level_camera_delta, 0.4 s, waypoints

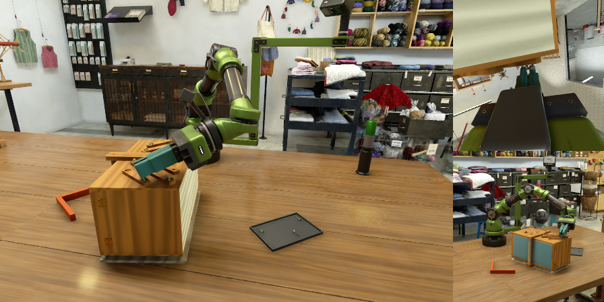R -155 198 474, -88 35 -32, 34 -2 -94, 6. Camera 400, 0 33 95, 100 -1 0

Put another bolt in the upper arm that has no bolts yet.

R500503500500500500494
